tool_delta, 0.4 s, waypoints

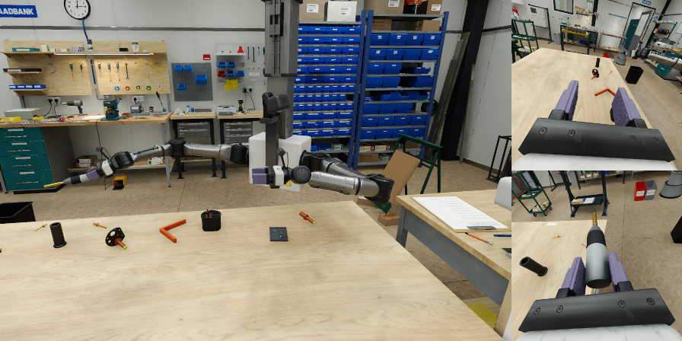R -827 482 1396, -87 33 -37, -39 -1 92, 37. L -4 379 1073, -100 -1 -5, -5 0 100, 56. Base. Camera 689, 0 32 95, 100 1 0

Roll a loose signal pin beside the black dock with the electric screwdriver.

R456477524523501492463 L500500500
